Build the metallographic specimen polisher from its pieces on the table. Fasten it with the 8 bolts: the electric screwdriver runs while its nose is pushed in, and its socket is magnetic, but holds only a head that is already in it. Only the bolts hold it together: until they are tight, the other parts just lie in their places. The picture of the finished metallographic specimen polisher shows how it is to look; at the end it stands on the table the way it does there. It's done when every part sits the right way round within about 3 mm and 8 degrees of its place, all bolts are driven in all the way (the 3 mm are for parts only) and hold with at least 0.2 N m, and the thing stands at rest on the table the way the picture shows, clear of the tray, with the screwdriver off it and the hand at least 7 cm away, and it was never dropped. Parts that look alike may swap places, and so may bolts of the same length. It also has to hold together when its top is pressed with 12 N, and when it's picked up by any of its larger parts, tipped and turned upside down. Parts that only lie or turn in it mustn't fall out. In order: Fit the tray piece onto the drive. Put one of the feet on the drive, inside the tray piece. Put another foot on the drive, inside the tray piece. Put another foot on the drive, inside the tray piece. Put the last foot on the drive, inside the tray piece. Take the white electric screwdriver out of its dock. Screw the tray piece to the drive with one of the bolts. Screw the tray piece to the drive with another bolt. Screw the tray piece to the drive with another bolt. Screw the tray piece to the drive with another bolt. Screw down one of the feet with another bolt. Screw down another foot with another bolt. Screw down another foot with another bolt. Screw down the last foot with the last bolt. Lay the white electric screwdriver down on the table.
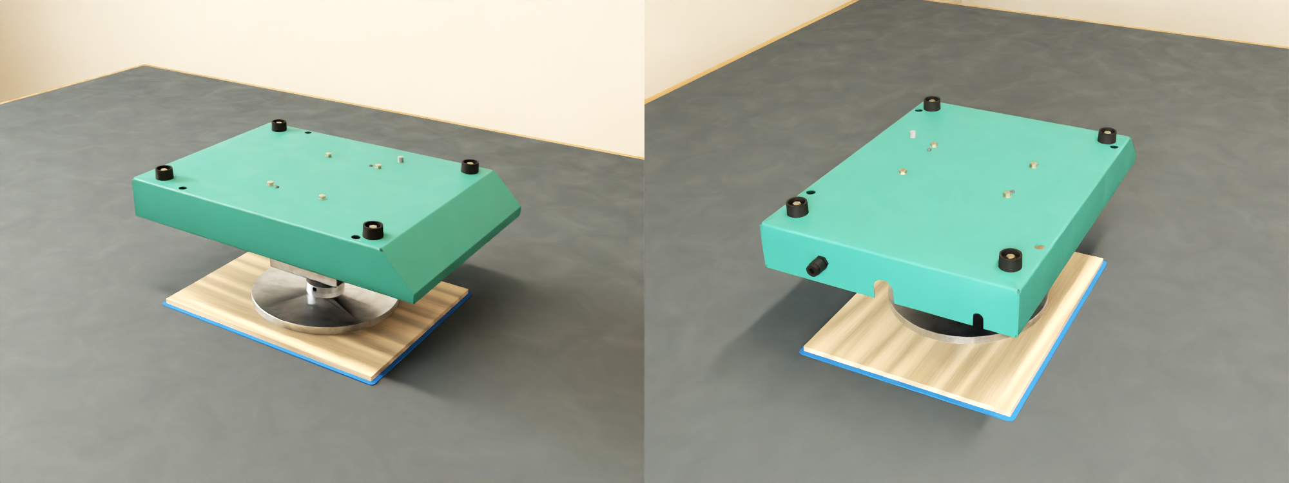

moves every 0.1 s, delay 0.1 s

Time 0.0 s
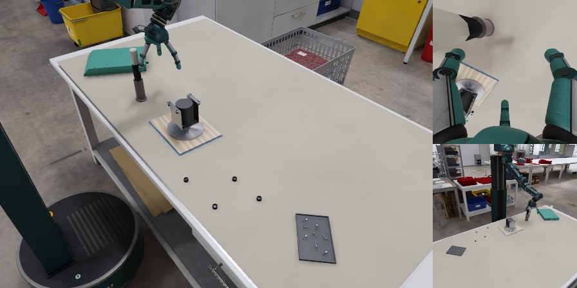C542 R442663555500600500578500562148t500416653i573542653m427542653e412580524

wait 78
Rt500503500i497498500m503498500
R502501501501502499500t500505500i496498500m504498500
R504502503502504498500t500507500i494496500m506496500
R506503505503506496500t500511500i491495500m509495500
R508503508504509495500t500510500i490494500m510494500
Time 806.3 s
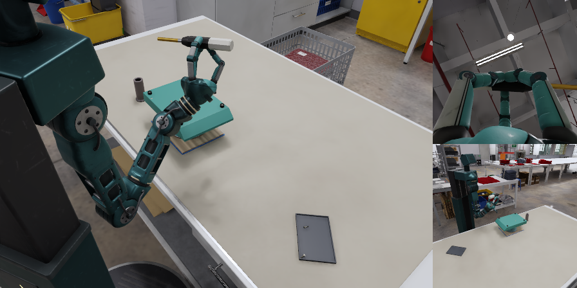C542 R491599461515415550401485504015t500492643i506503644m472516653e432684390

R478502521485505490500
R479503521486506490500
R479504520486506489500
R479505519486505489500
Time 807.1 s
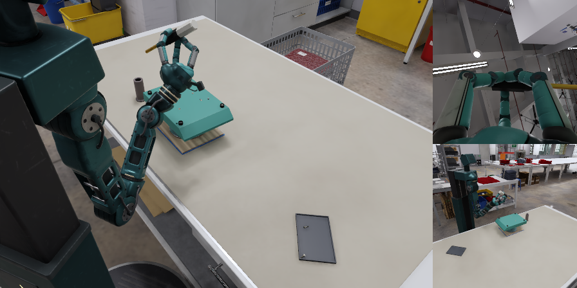C542 R471603479503441580405522520015t500492643i506503644m472516653e431684391

R478508521486505488500
R478508521487505488500
R479510520487505488500
R479510519487505488500
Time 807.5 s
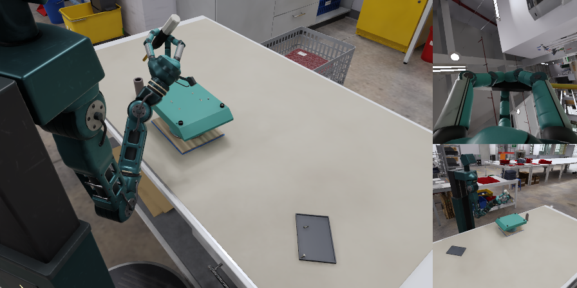C542 R462608489502458591412543522015t500492643i506503644m472516653e431684393

R479509519488505488500
R479509519488505488500
R479510519487505487500
R478511519487505487500
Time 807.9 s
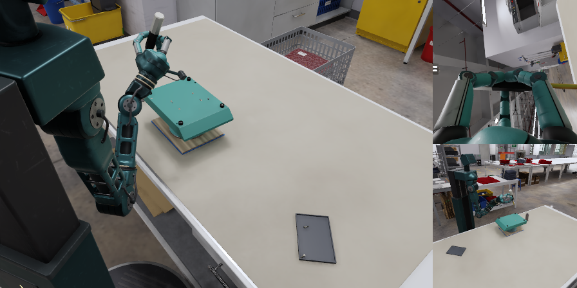C542 R453613497503475597424562518015t500492643i506503644m472516653e430683397

R478511518487505488500
R478510518488505488500
R478511518488505487500
R479511518487505487500
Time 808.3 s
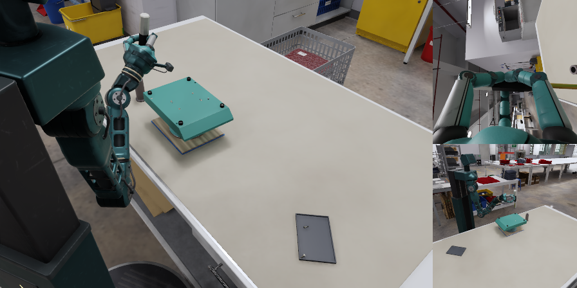C542 R443618506508494599439578510015t500492643i506503644m472516653e428682403

R479510517487504488500
R479510516487504488500
R480510515487504487500
R480509514487504487500
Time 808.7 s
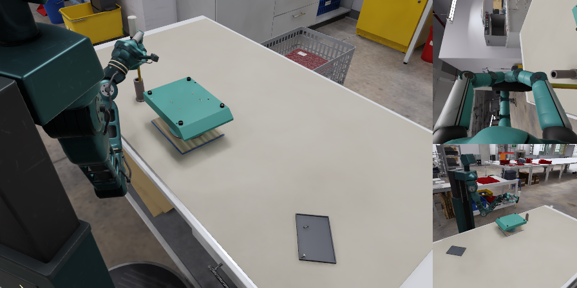C542 R434624513516511598455589498015t500492643i506503644m472516653e424680410

R480509514487504488500
R481510514487503488500
R481510514487503487500
R481509514487503487500
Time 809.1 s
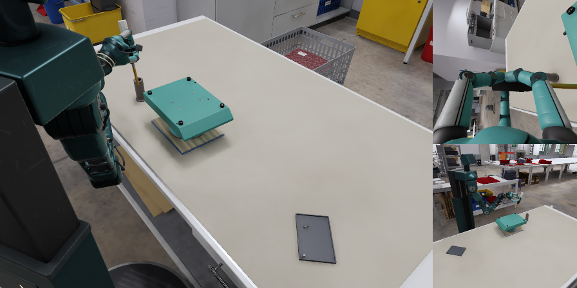C542 R426629520526526593473594481015t500492643i506503644m471516653e419677418

R481508513487503488500
R481508513487503488500
R481508513487503488500
R482508512487503488500
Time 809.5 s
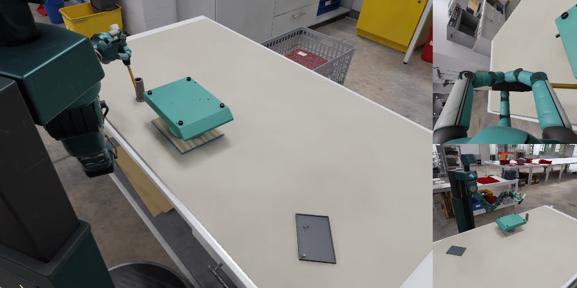C542 R418633526537538585490592463015t500492643i506503644m471516653e412672425

R482508511487502488500
R483507510487502488500
R484505509487502489500
R486504508488502490500
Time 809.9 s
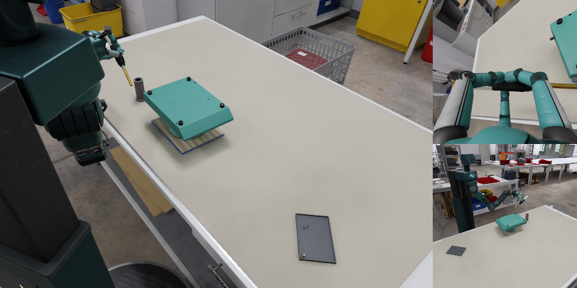C542 R410637531548546575505584446015t500492643i506503644m471516653e406667431

R489503506490501491500
R491502503493501493500
R494501501495501496500
R496499501497500498500
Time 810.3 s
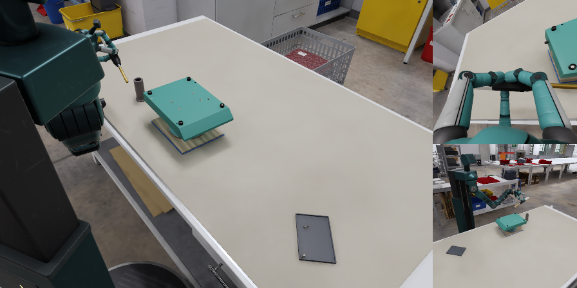C542 R405639533557549566514573433015t500492643i506503644m471516653e401662435

hold
hold
hold
hold
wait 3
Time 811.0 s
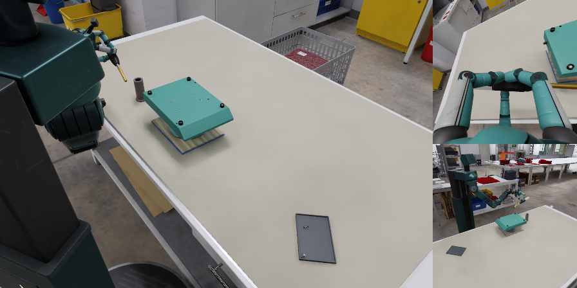C542 R404639534558550565516571432015t500492643i506503644m471516653e400661436

hold
R501499499 B500500497
R505499500500501500500 B500500491
R511499500500502500500 B500500483
R516499501500503500500 B500500476
R518500501500503500500 B500500470
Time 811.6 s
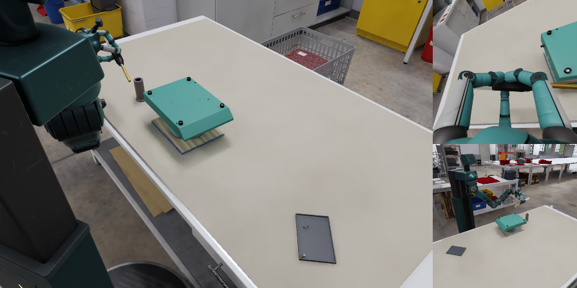C542 R411639534561549562513571431015t500492643i506503644m471516653e402661437

R518499500500503500500 B500500464
R517499499500503500500 B500500457
R517499498500503500500 B500500451
R517499497500503500500 B500500446
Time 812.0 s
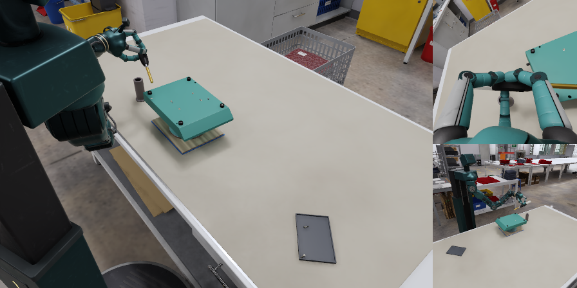C542 R437639534569549552502571430015t500492643i506503644m471516653e413661439

R516499497 B500500440
R514499497500502500500 B500500435
R513498496500503500500 B500500431
R511498495 B500500428
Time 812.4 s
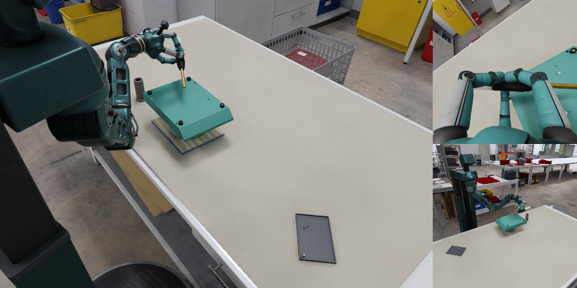C542 R473640526579550536487571431015t500492643i506503644m471516653e429662439

R509499495501502500500 B500500425
R509499495 B500500421
R508499495500502500500 B500500419
R506499495 B500500417
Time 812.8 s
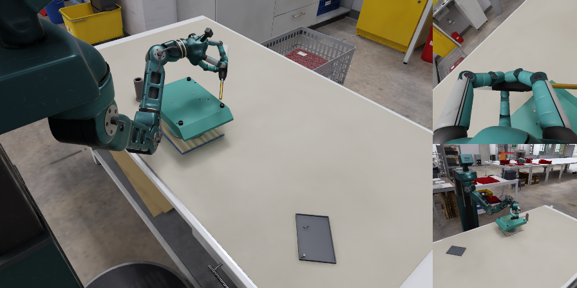C542 R512640508586549515470572437015t500492643i506503644m471516653e447662435

R504499496 B500500416
R502498497 B500500415
R501499498500501500500 B500500416
R500499499 B500500417
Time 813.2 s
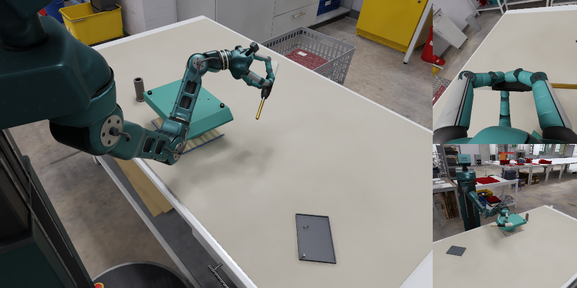C542 R547639478587549492454571447015t500492643i506503644m471516653e465662425

R499499500500500500500 B500500417
R498498501 B500500419
R497499503500499500500 B500500421
R497499505 B500500425
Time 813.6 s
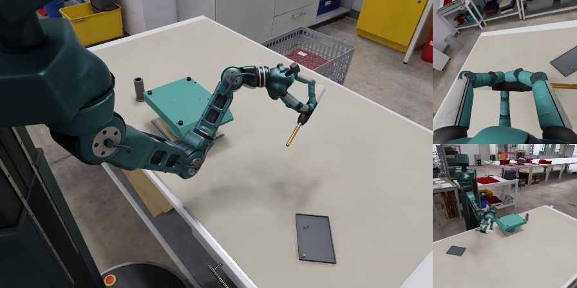C542 R571640443581549470442571460015t500492643i506503644m471516653e479662412

R496499507500499500500 B500500429
R496499508500498500500 B500500432
R496499509 B500500436
R496499510500498499500 B500500442
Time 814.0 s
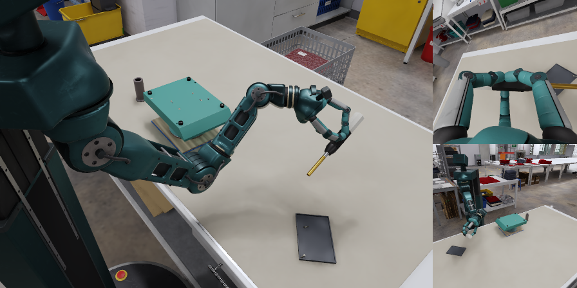C542 R584640411574550454435571473015t500492643i506503644m471516653e487662400

R496498512500498499500 B500500447
R496499513500498500500 B500500453
R497499514500497500500 B500500459
R497499515500497500500 B500500465
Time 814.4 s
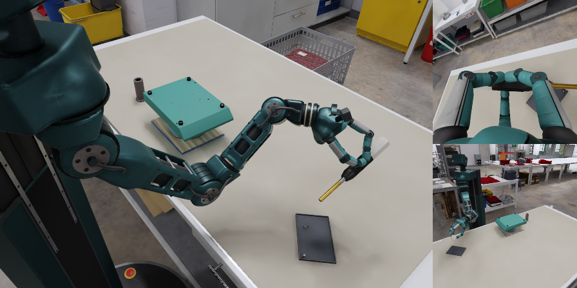C542 R588640389567549445433572482015t500492643i506503644m471516653e491661390

R497499516500497500500 B500500471
R497499517500497500500 B500500478
R497499518500497500500 B500500485
R498499519500497500500 B500500493
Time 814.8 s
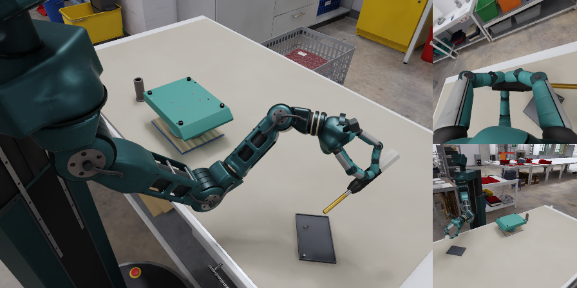C542 R589640381565549442432571485015t500492643i506503644m471516653e492661386

R498499518500497500500
R497499516500497500500
R498499511
R499499505
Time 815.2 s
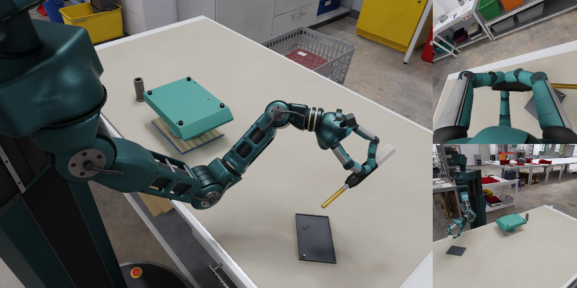C542 R589639386567549444432571482015t500492643i506503644m471516653e491661388

hold
R499499500
hold
hold
hold
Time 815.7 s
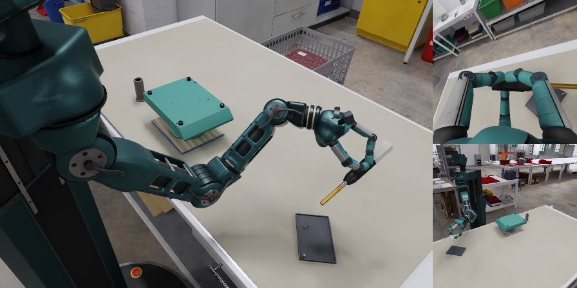C542 R588639388567549444432571482015t500492643i506503644m471516653e491661389

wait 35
R499500500
R500504500502500500500
R501510499504499501500
R503519497506498502500
R504528496508497503500
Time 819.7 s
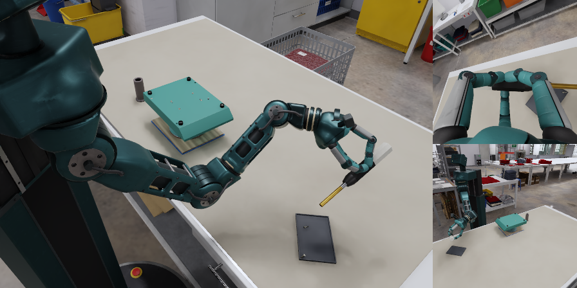C542 R589642388567551446432571484015t500492643i506503644m471516653e490661388

R505537495511496505500
R504543494513495507500
R503545492514494509500
R502544491513493510500
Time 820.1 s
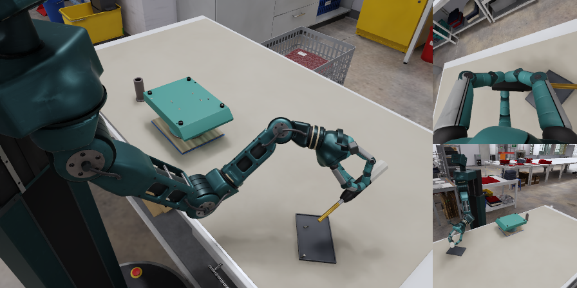C542 R591658386565563458428568490015t500492643i506503644m471516653e488665383

R499541491511493509500
R497536493509495507500
R497528495507496505500
R498520496504497503500
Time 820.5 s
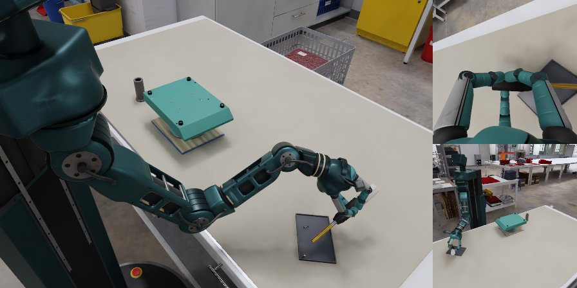C542 R591677383559577476420559494015t500492643i506503644m472516653e486669375

R498512497502498501500
R499506498
hold
hold
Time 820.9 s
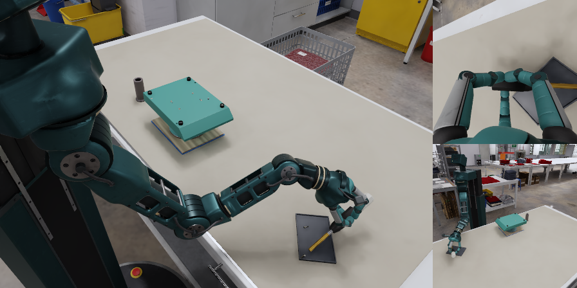C542 R590684382557580481418557494015t500492643i506503644m472516653e484671373

R499499500
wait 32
R498499499
R496499498
R495500497
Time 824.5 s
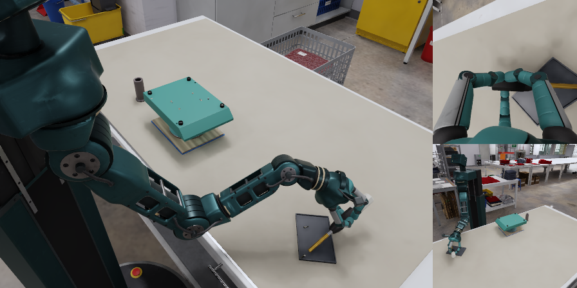C542 R590684382557580481418557494015t500492643i506503644m472516653e483671373

R495501497
R497503498
R498504499
R498503499
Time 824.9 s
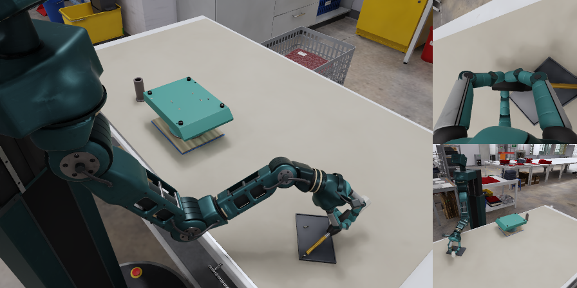C542 R588685381558580481418558494015t500492643i506503644m472516653e482672372

hold
R498499499
R498498499
R497498499
